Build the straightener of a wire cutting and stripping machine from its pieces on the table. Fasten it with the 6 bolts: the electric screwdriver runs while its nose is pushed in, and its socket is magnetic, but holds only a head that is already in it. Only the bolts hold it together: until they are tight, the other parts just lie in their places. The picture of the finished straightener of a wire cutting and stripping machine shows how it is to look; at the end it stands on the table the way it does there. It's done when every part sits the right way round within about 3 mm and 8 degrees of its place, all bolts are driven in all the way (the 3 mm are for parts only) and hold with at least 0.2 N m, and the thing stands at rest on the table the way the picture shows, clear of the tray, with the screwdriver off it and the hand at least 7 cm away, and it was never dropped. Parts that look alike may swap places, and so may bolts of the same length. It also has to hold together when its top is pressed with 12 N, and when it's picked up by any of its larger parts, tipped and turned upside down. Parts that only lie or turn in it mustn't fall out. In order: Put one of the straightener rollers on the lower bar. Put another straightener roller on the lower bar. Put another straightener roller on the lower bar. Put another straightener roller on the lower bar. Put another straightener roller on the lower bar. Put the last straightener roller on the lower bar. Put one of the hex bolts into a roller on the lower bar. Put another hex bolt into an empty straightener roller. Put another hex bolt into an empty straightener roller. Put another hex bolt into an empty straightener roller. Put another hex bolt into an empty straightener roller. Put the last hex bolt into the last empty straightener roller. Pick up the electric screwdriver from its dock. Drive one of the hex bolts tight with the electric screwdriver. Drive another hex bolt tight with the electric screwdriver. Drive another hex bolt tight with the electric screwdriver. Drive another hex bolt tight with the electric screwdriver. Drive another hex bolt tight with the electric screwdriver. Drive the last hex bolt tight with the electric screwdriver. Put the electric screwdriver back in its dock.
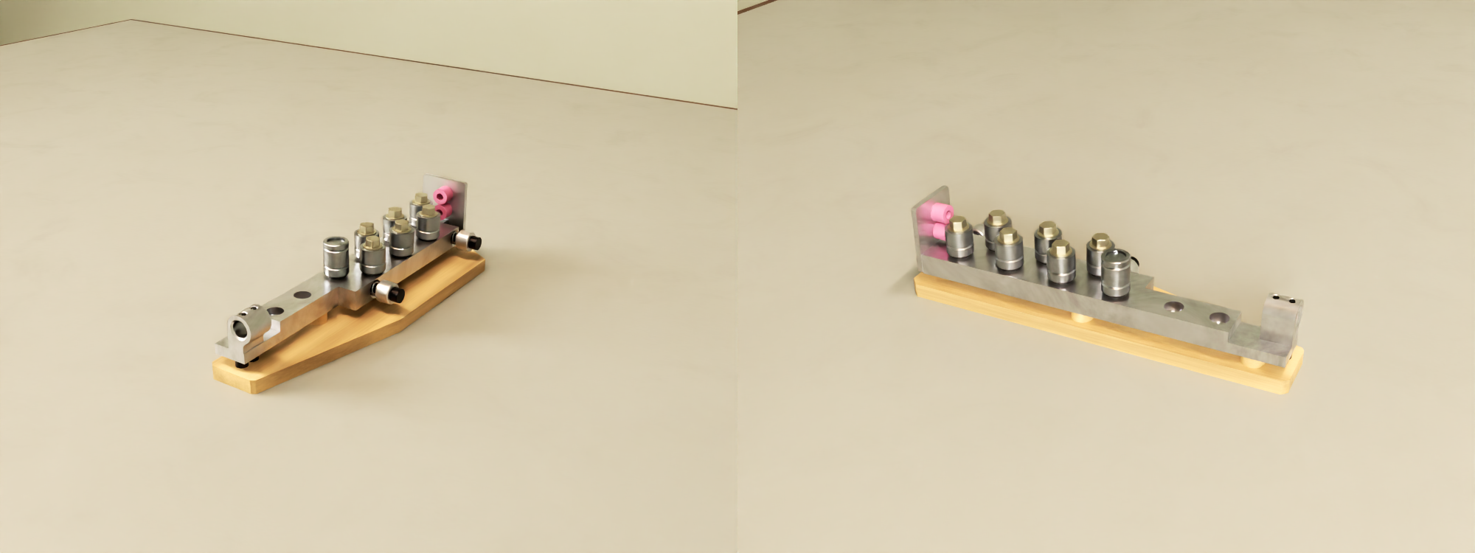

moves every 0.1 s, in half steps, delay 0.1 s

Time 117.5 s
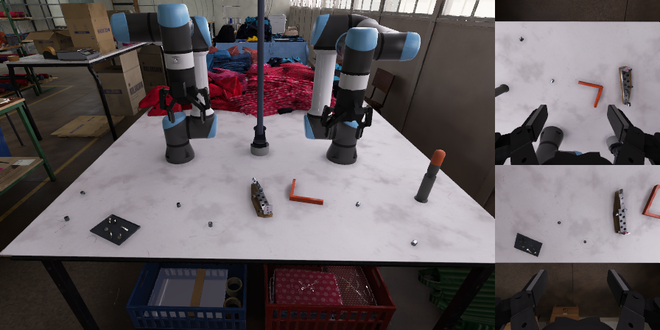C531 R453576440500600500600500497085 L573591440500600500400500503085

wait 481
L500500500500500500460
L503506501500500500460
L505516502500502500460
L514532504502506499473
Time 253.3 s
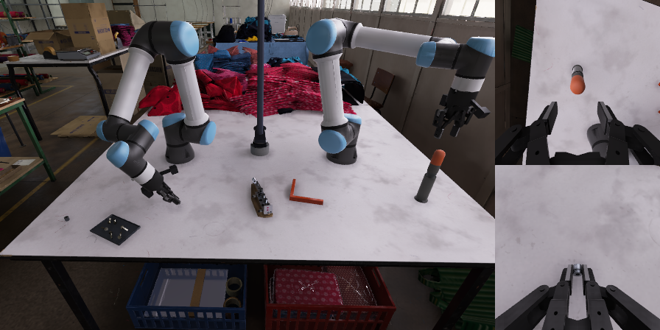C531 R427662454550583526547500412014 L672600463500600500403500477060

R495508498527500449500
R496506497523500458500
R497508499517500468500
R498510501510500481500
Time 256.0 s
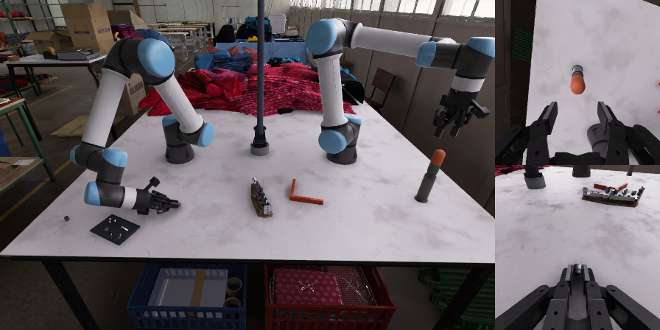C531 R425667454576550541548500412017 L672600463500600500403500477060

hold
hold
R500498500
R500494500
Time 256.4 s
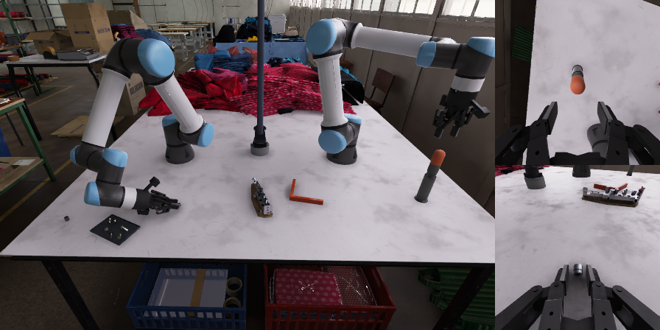C531 R425667454576550541548500412027 L672600463500600500403500477060

R500490500
R498486501
R497482499499500503500
R497482499495500512500
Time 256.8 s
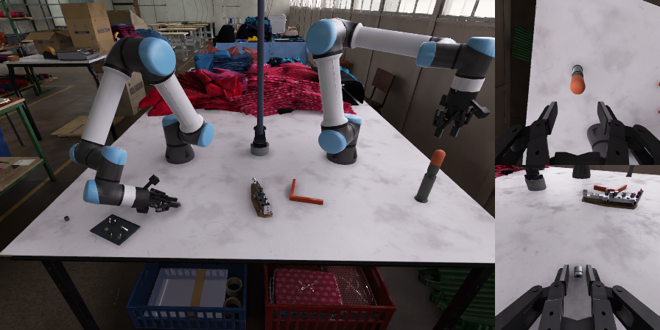C531 R425664454576550541548500412027 L672600463500600500403500477060

R500484500487500523500
R502488499480500538500
R503490501474500548500
R505490502470500555500
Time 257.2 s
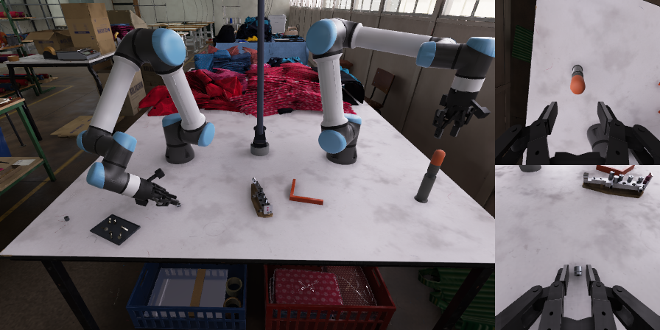C531 R425661453564569535548500412027 L672600463500600500403500477060

R509492504469500560500
R509494504467500561500
R509496504467500561500
R510496506467500561500
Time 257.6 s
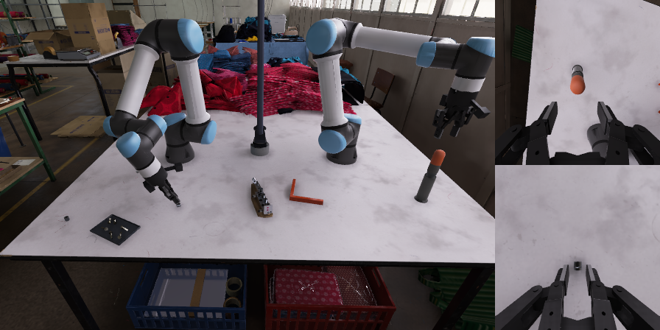C531 R427660454523597513548501412026 L672600463500600500403500477060

R512496505467500561500
R511496503468500558500
R509496504469500553500
R506496503475500543500
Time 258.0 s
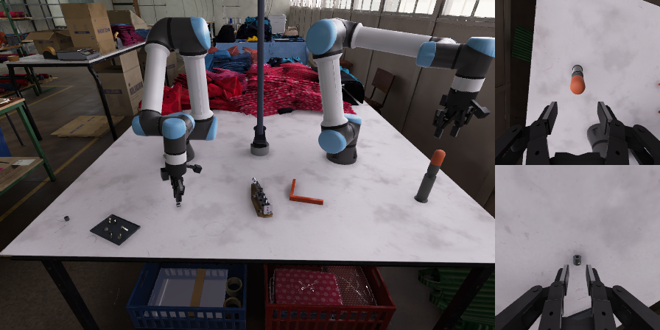C531 R429659455486599493547501412026 L672600463500600500403500477060

R505496502480500535500
R504496503488500524500
R504498503491500514500
hold
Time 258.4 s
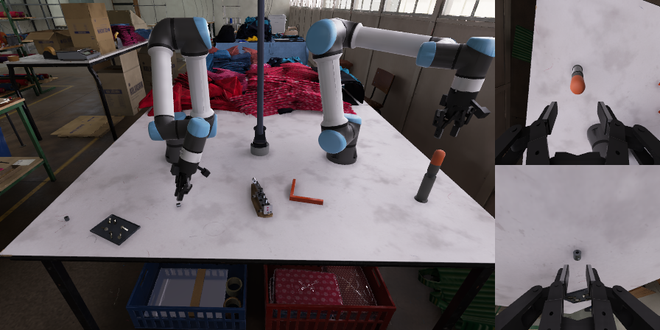C531 R430658456464591481547500412027 L672600463500600500403500477060

R500500500499500503500
hold
hold
hold
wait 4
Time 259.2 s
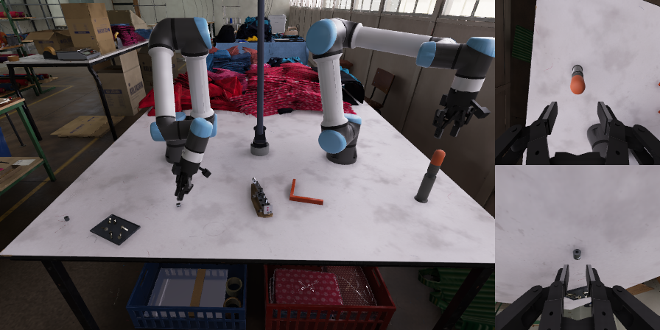C531 R430658456462591480547500412026 L672600463500600500403500477060

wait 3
R500504500
R498510501
R499518503500498500500
R501526502
R500530500
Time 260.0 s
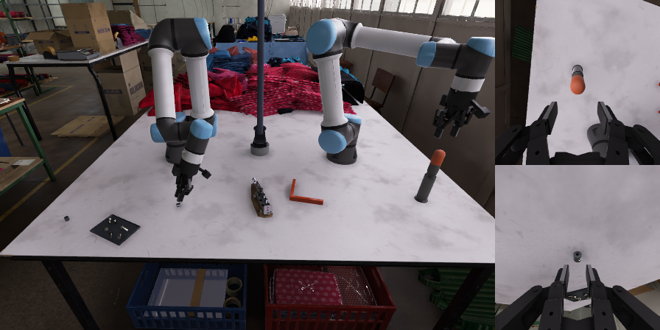C531 R430660456463591480547500412026 L672600463500600500403500477060

R500528500
R500520500
R500514500500500500486
hold
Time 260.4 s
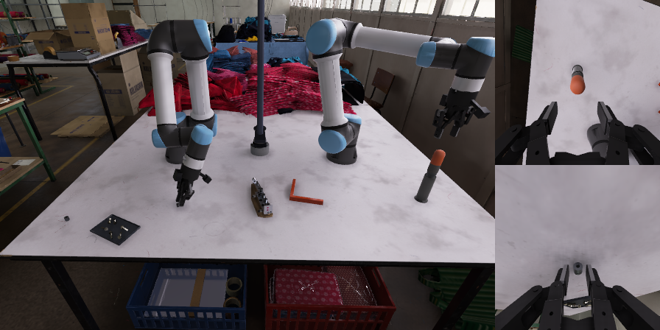C531 R430666456463591480548500412027 L672600463500600500403500477060

hold
hold
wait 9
R500494500
R499486498
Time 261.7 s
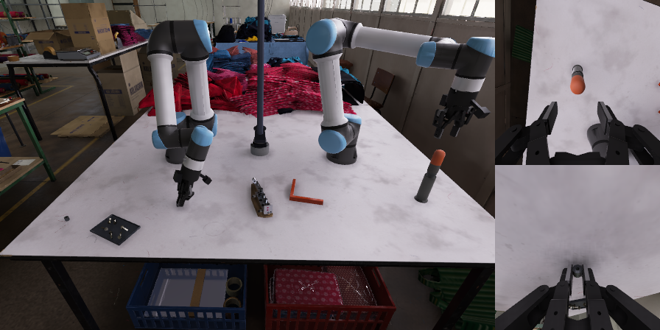C531 R430666456463591480548500412014 L672600463500600500403500477060

R502480499501500497500
R508476498502500495500
R529472496502502483500
R554470494504506466500
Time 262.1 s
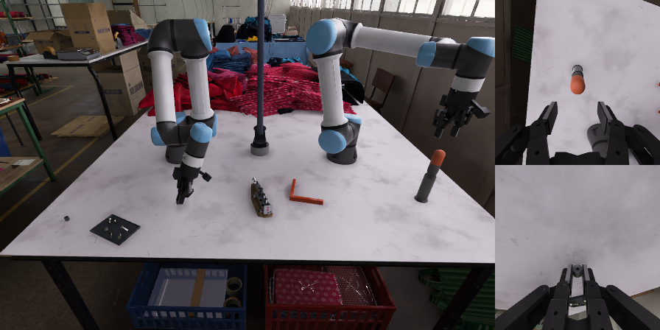C531 R431662456466592481547499412014 L672600463500600500403500477060

R578472493507508453500
R595478490509508445500
R602486491513510439500
R599490490514510438500
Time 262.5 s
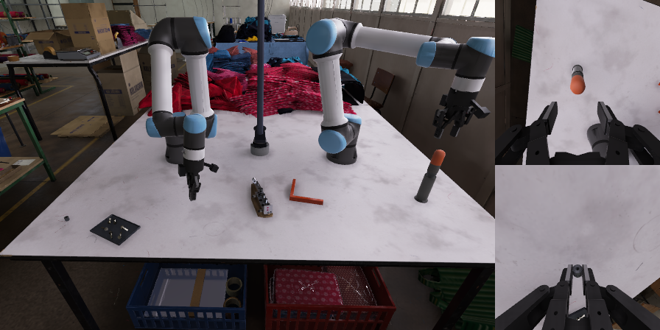C531 R449657454498599487540489409014 L672600463500600500403500477060

R600494487516508437500
R603498488517508439500
R604496487519508438500
R604494487522508439500
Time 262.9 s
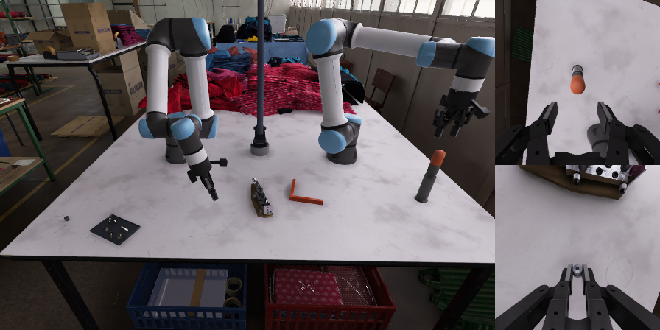C531 R468656452535594496529485406014 L672600463500600500403500477060

R602496486524508439500
R603498488524506439500
R594498488522504443500
R585498489522504448500
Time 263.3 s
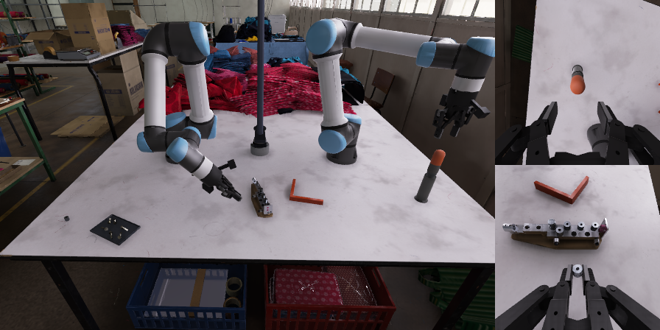C531 R493654449574567508518492402014 L672600463500600500403500477060

R570496490519504458500
R555496493513502470500
R538496495507500483500
R523496497502500492500
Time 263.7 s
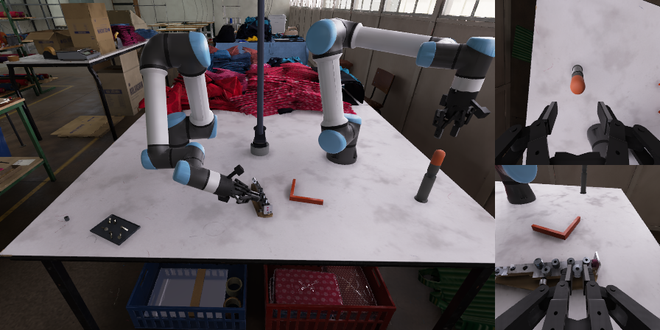C531 R507654447588545514515500401014 L672600463500600500403500477060

hold
hold
R500500500
hold
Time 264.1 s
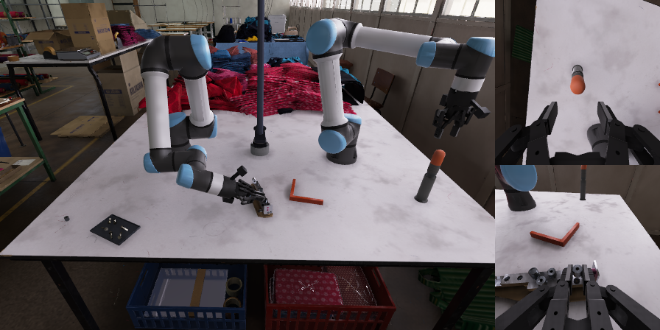C531 R509653446589543514515500401014 L672600463500600500403500477060

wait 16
R501502502
R500506504
R500510504
R500510500
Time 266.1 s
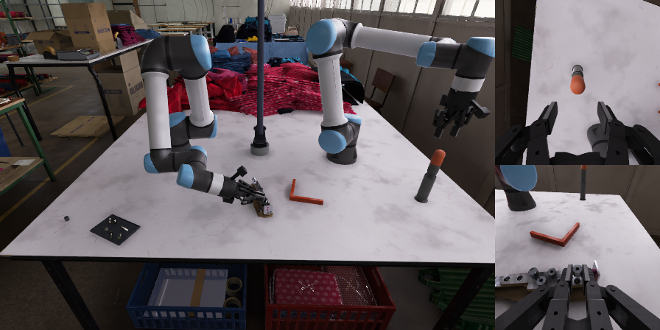C531 R509654447589543514515500401014 L672600463500600500403500477060

R500510500
R500510500
R500510500
R500510500
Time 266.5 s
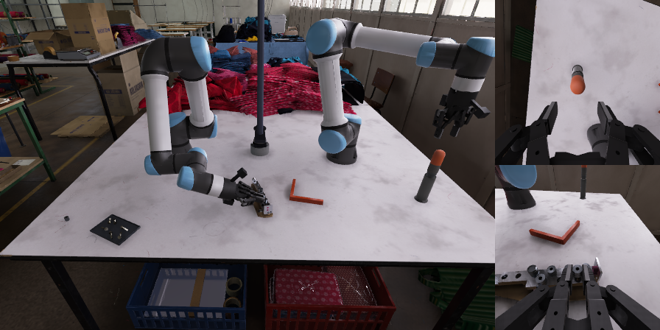C531 R509656447589543514515500401014 L672600463500600500403500477060

R500510500
R500510500
R500510500
R500510500
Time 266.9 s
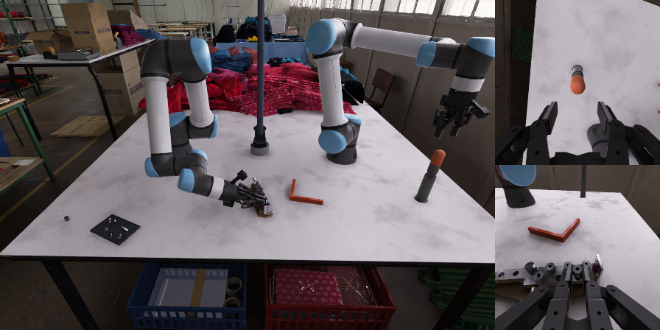C531 R509658447589543514515500401014 L672600463500600500403500477060

R500510500
R500508500
R500504500
R500502500
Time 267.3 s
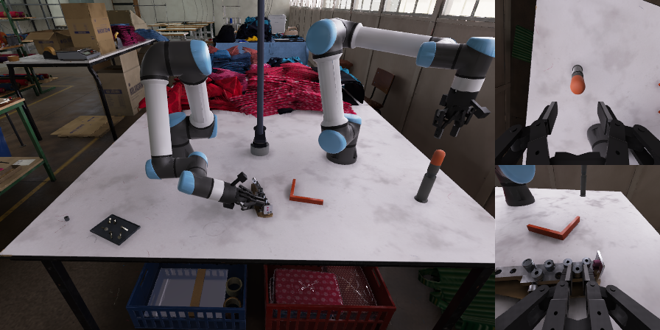C531 R509660447590542514515500401014 L672600463500600500403500477060

hold
hold
R500502500
hold
R500502500500500500500
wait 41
R500502500500500500504
hold
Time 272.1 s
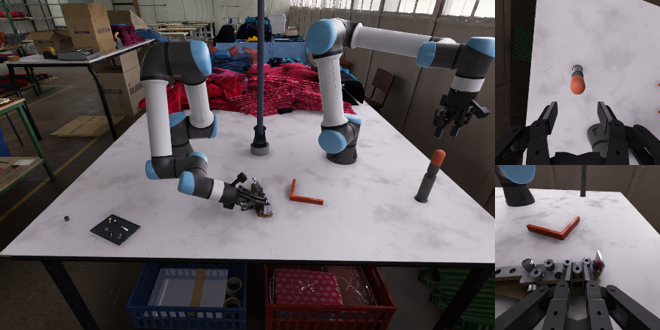C531 R509660447590542514515500401014 L672600463500600500403500477060

hold
hold
hold
R497494499
R495488498
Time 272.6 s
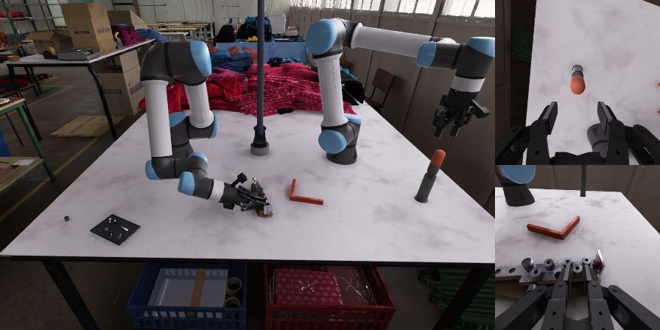C531 R509660447590542514515500401019 L672600463500600500403500477060

R493486499
R492486498
R489482497
R484478495501500502508
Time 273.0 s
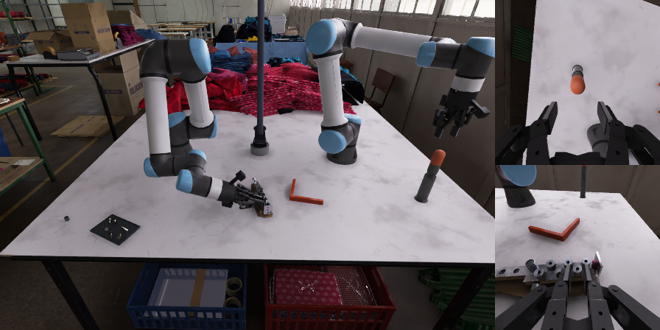C531 R507657446590542514515500401019 L672600463500600500403500477060

R469480494500500504500
R452484494501500506500
R429488495501498515500
R409492494500498525500
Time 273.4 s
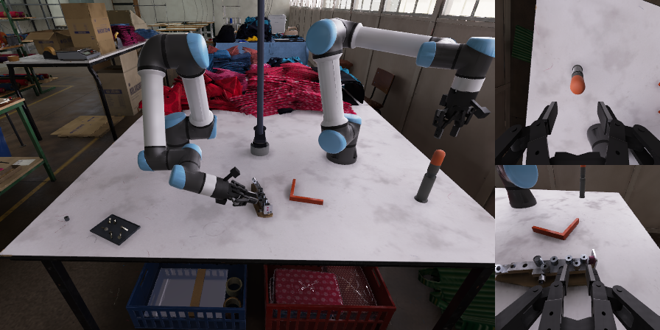C531 R501654446589544513515500401027 L672600463500600500403500477060

R397494494500498530500
R391500495501500531500
R391502495502500533500
R388502494501500536500
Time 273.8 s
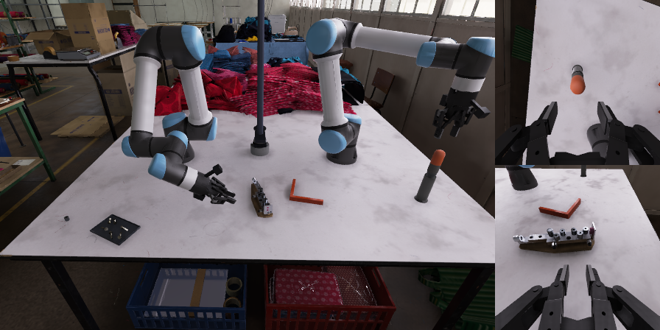C531 R476653444577562513514504401027 L672600463500600500403500477060

R392502494500498534500
R394502493500498534500
R395502495500500534500
R395502495500502534500
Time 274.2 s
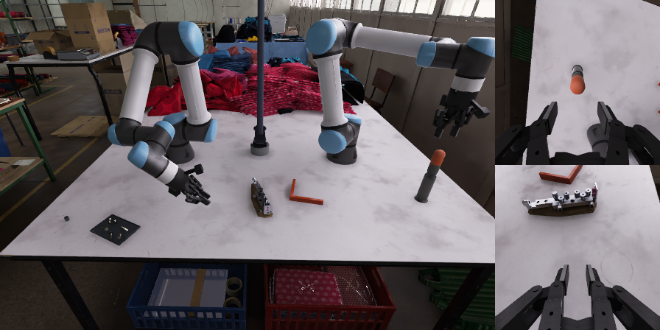C531 R456653443563577513513507401027 L672600463500600500403500477060

R391502495500502534500
R390504493500500534500
R390504493498500535500
R394502493498500535500
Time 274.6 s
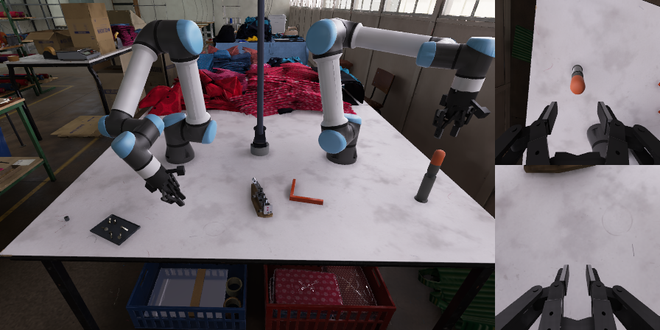C531 R433653443544589512510509401027 L672600463500600500403500477060

R395500490498502535500
R392500490498502535500
R390502493497502533500
R390504493496502534500
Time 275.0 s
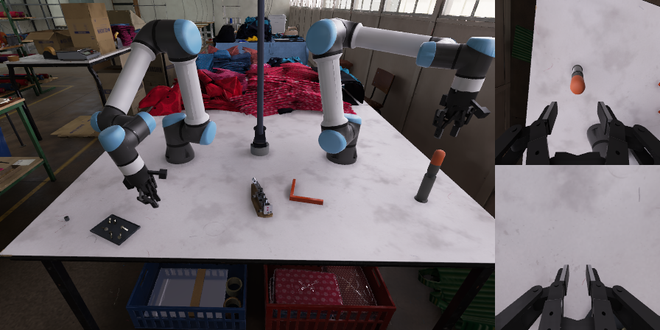C531 R407654441519598511506510401027 L672600463500600500403500477060

R392502494496502534500
R391498495497502533500
R390498493497502533500
R389502491496502534500
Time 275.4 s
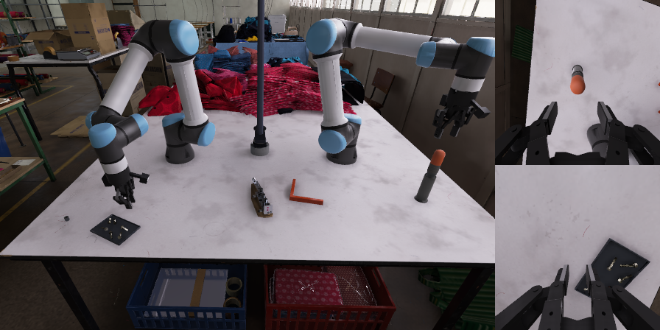C531 R386654440499600508503508400027 L672600463500600500403500477060

R389506491494502535500
R389506491494502535500
R390502493496502534500
R392496492496502534500
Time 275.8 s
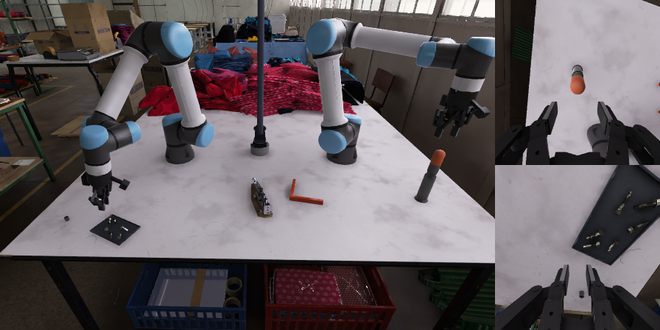C531 R362655439476597505499505400027 L672600463500600500403500477060

R392496494495502532500
R402496496493502529500
R419498498496502522500
R436498498497500515500
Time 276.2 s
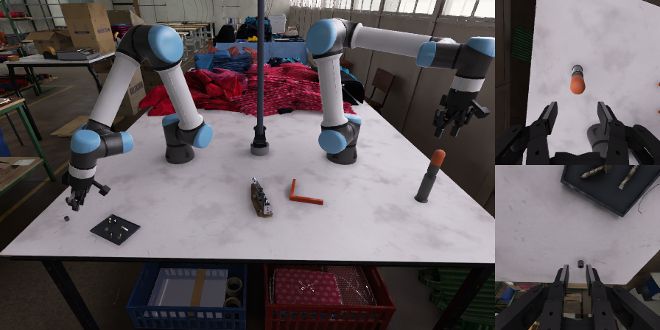C531 R340654438456590503497502400027 L672600463500600500403500477060

R457498496
R474502494
R488502495499500503500
R496500497
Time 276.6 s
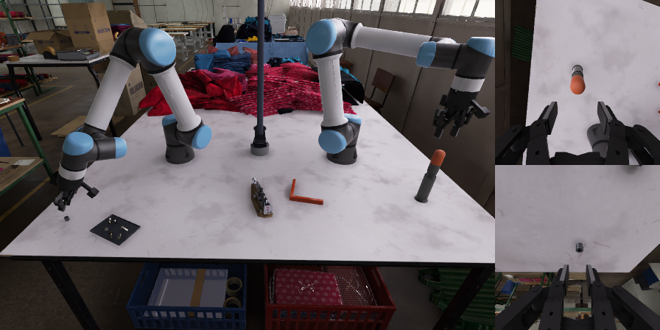C531 R330654438451587502497500400027 L672600463500600500403500477060

hold
hold
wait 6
R500504500
R500512500
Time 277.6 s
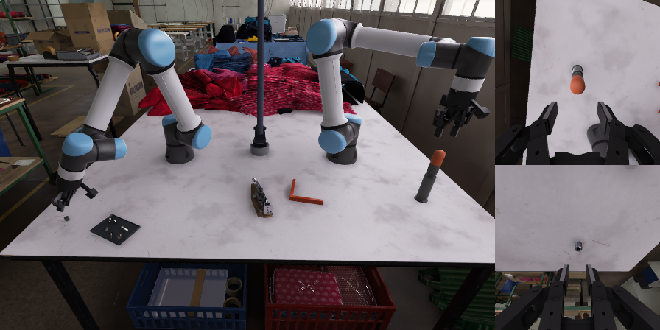C531 R329654437450587501497500400027 L672600463500600500403500477060

R499524498
R501536497
R501544497
R500542500
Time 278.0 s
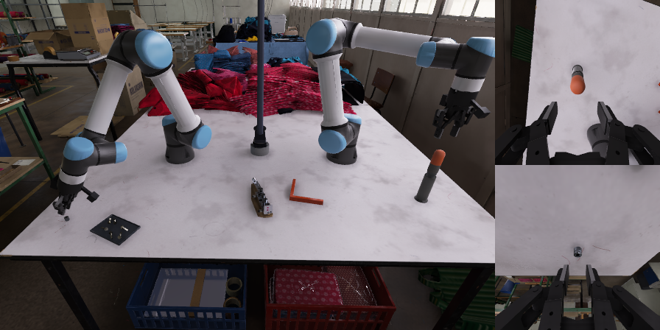C531 R329658437450587502497500400027 L672600463500600500403500477060

R500534500
R500522500
R500514500500500500486
R500504500
